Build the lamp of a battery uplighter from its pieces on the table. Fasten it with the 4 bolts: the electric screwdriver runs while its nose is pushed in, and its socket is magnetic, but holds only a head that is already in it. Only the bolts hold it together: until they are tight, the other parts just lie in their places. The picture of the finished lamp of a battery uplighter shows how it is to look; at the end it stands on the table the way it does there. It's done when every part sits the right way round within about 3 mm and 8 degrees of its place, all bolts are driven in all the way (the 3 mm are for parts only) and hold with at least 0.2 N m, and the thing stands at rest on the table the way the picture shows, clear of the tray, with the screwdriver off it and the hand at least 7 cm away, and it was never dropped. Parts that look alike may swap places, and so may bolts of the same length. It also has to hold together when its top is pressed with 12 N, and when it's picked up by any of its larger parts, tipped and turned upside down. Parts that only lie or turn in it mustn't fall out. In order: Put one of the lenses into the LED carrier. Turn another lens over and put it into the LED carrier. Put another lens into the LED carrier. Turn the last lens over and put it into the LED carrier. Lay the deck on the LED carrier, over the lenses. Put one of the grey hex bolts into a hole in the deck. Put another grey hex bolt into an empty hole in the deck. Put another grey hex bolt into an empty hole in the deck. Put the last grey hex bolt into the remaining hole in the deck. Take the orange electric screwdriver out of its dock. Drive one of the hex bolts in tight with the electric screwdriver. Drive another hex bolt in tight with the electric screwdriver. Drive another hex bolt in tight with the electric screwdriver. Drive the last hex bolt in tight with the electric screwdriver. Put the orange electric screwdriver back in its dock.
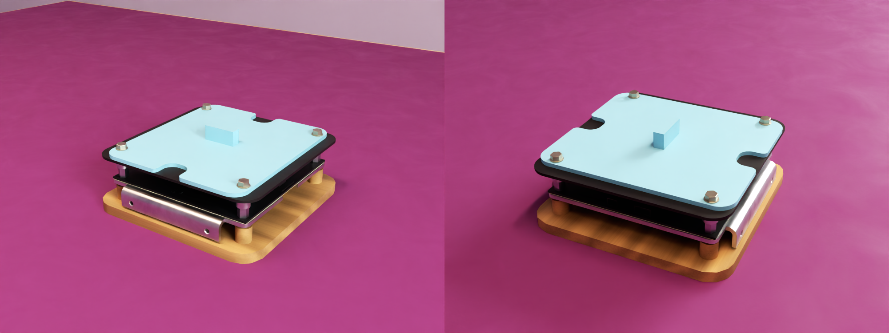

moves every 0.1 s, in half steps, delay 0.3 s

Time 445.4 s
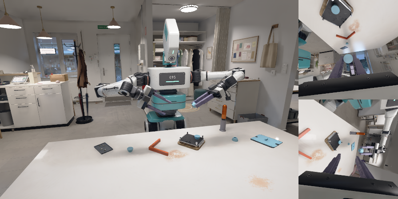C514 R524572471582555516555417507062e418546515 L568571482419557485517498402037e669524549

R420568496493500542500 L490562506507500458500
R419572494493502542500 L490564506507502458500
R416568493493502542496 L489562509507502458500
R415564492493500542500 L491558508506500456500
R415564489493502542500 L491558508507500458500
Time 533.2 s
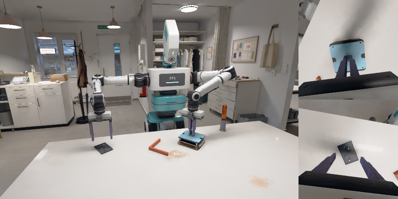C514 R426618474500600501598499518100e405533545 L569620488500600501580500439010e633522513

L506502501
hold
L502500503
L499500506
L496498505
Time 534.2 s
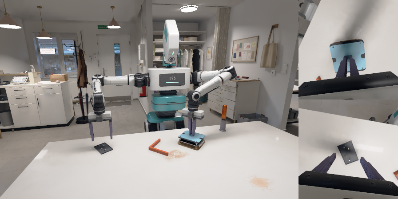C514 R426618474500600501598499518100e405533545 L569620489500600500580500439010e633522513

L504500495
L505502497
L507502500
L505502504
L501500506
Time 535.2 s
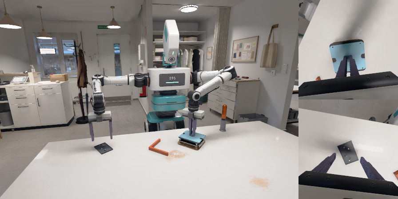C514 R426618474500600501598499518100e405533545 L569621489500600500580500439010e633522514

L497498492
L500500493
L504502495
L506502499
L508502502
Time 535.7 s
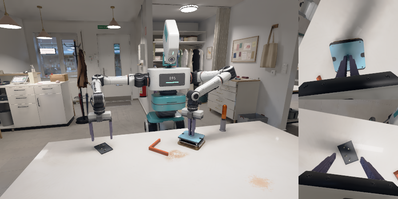C514 R426618474500600501598499518100e405533545 L568620488500600501580500439010e632522513

L505502504
L503500505
L499500503
L497500502
L496500500
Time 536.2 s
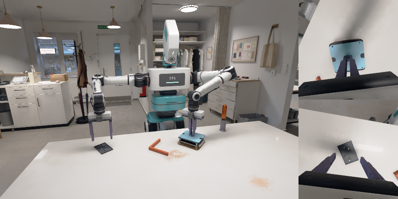C514 R426618474500600501598499518100e405533545 L569620488500600501580500439010e633522514

L496500498
L498504497
L499508498
L500506500
hold
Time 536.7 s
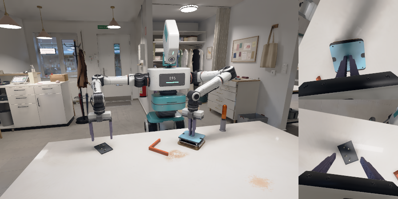C514 R426618474500600501598499518100e405533545 L569621488500600501580500439010e633523513

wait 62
R502500499500496500497 L500498500500500500509
R501502497500484500507 L501484502
R500504496500472500490 L501466502500502500510
R501504494500462500496 L503452501500508500500
R503502493500454500492 L514442503500518500505
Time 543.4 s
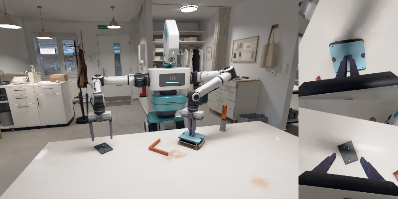C514 R426618474500600501597499523097e405533545 L569620488500600500580500439010e633522513

R502502492500450500500 L534436517500532500500e538462531
R502502492500448500494 L551440532500544500507
R503504493498448501500 L558448540500552500500
R503504493498448501496 L559454541502552499507
R501504494500448500500 L560454543502552499500
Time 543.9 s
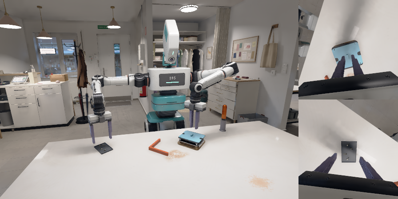C514 R426619472500600501578499562085e405534543 L576604492500600500563500423033e641514520

R501504494500448500496 L560452543502552499507
R503504493500448500500 L560452540502552499500
R503504493500448500496 L563454536502552499506
R504504495500450500500 L564454535502552499500
R504504495500450500495 L563454536502552499506e540502572
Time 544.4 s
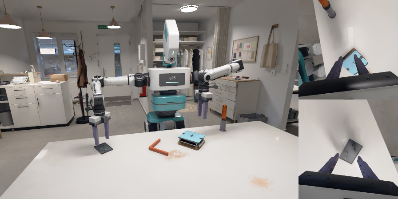C514 R427620471500600500539500592077e405536541 L592591503499600499518500402046e658511537

R503504493500448500500 L563458536501552497500
R502504492500448500496 L566464539501552497504
R503504493500448500500 L570470541502552499500
R503506493498448501496 L571478546503550498500
R502506492498448501500 L570484544502546499500
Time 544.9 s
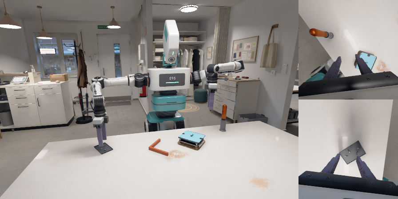C514 R428621469500600501491499600064e406538539 L610579513500600499469499405062e670514558

R502506492500448500495 L568490540502542499500
R501504494500448500500 L565498537501540497500
R501504494500448500496 L565502537501538497504
R503506493500450500500 L565506540502536499500
R504506495500450500496 L558508540502534499500
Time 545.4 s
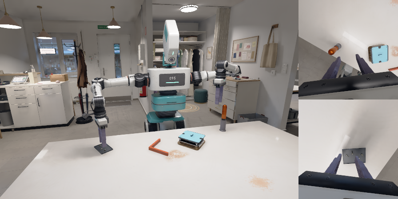C514 R428623467499600500444500583055e407539537 L628576525499600499432499427062e676526580

R504504495500448500500 L545504531501526497500
R503504493500448500495 L530502519501518497500
R500504493500448500500 L514502508
R500504493500450500496 L506500501
R503504493500452500500 L500500500502500499503
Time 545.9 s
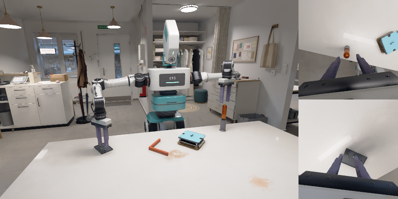C514 R429624466500600500412500547042e407540536 L642577534500600499414499448066e676535595

R503504493500456500500 L500500500
R501504494500464500500
R501502497500474500500
L500500500500500500494
R500500500500498500503
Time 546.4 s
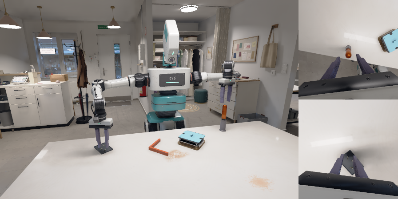C514 R429625464500600500400500506038e408542534 L642577534500600500414500449070e676535595

hold
hold
R500500500500500500496
hold
hold
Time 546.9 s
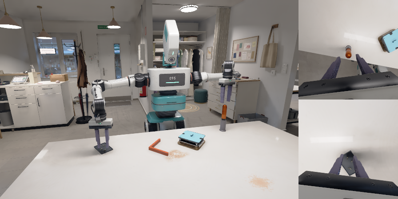C514 R429625464500600500400500500041e408542534 L642577534500600500414500449064e676535595

R500500500500500500505
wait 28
R500504500500500500483
R503514501500496500500
R506524501500494500480
R503524501
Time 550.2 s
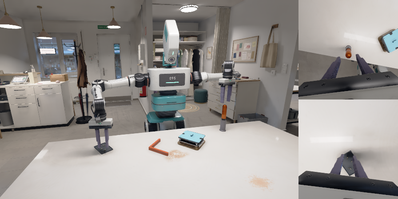C514 R429625464500600500400500500036e408542534 L642577534500600500414500449064e676535595

R501520502500498500500
R500514500
R499512498
R499512498
R497512499
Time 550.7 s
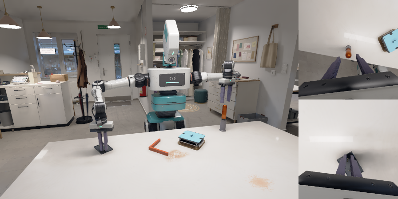C514 R430631464500600500400500497016e408544533 L642577534500600500414500449064e676535595

hold
R498506501
R498506501500500500500
hold
hold
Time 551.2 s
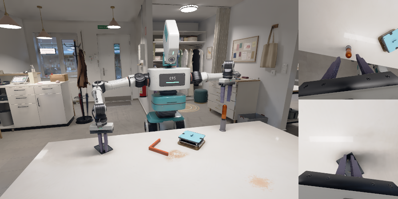C514 R430632464500600500400500497016e409544533 L643577534500600500414500449064e676535595

hold
R498504501
R498502501500500500484
hold
hold
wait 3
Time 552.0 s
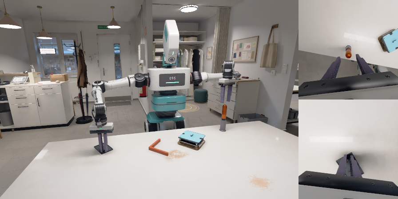C514 R430632464500600499400500497008e408544533 L642577534500600500414500449064e676535595

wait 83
R500500500
R501488502500502500500
R501468502502506499500
R506442501502514496500
R513424502503524493500
R527430502507534493500
R544446503513544490500e506496482
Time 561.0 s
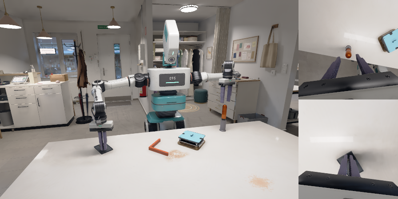C514 R430625464501600500400501502008e408542534 L642577534500600500414500449064e676535595

R557466500514550489500
R561480500514552489500
R560488503514552489500
R558490502515552491500
R557492505518552491500
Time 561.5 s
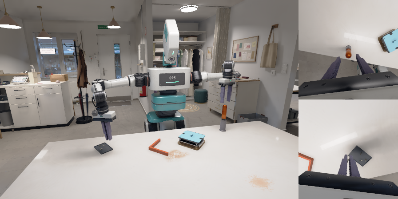C514 R442612465512599507410507543008e409542530 L642577534500600500414500449064e676535595

R559494504519550493500
R559492504519550493500
R561492504522550493500
R561492504525550494500
R562494501525548494500e513506475
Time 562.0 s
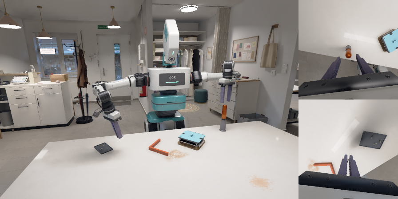C514 R459610466524596515441502581008e412545525 L642577534500600500414500449064e676535595

R562494501524548497500
R560492503527548498500
R560492503528546496500
R560492503529546498500
R560492503531546500500
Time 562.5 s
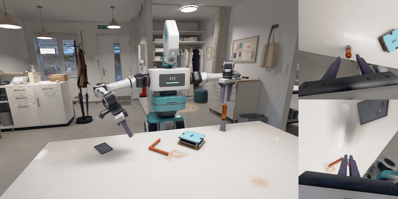C514 R476608467537590523483482597008e416547518 L642577534500600500414500449064e676535595

R560492503531546500500
R560492503531544500500
R559492504533542501500
R560492503536542501500
R562494501537542503500
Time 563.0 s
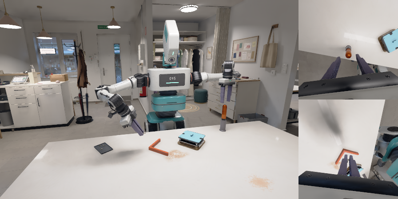C514 R493605468548582529524455586008e421551513 L642577534500600500414500449064e676535595

R560492503537540503500
R558490502537538503500e519504481
R558490502538538505500
R560490503539538506500
R561490504541536505500
